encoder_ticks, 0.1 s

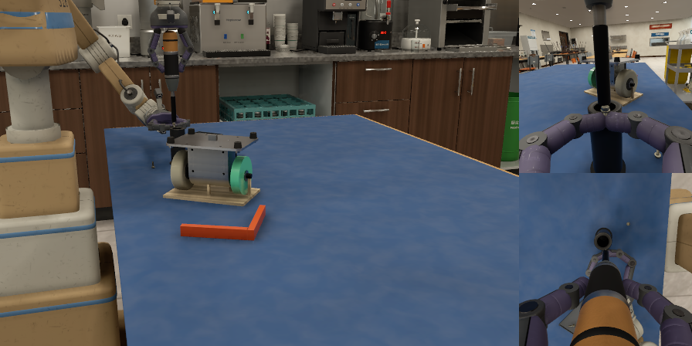R joints 117 -6 -111 93 -65 24 17, 349 -27 1009, 1 0 -100, -99 12 -1, 30, tips 0 -23 146, 0 23 146. L joints 33 23 -87 68 6 40 128, 349 -32 853, 17 -99 0, -99 -17 -1, 0, tips 0 7 130, 0 -6 130. Torso joints 542. Base. Camera 149 -1477 1139, 27 92 -27, 96 -29 0
3380,1975,790,3101,1309,2326,2241,30,0,-23,146,0,23,146,2428,2307,1063,2816,2118,2500,3499,0,0,7,130,0,-6,130,542,0,0,2048

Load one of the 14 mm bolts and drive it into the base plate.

3379,1973,790,3100,1309,2326,2241,15,0,2,135,0,-12,129,2428,2306,1063,2816,2118,2499,3500,0,0,4,129,0,6,121,542,0,0,2048
